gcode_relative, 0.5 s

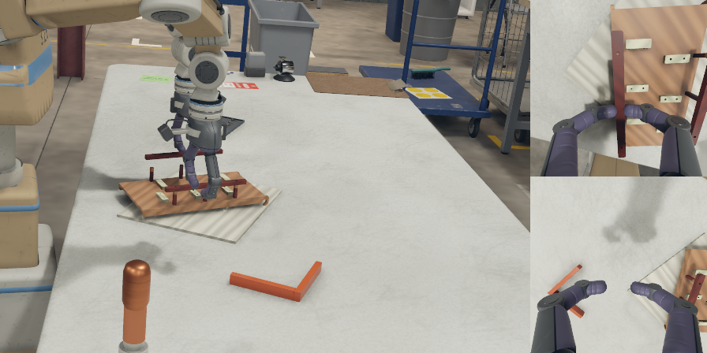R 369 -289 131, 0 0 -100, -20 98 0, 30, tips 0 -24 129, 0 23 130. L 406 41 81, 0 1 -100, 21 -98 -1, 8, tips 0 14 130, 0 -10 130. Base. Camera 27 -1711 739, 29 89 -36, 96 -27 9

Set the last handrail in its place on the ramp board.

T1 G91 G1 X0.1 Y0.5 Z0.2
T2 G91 G1 X0.0 Y-2.2 Z-6.3 A0.0 B0.0 C-0.6 S0.0
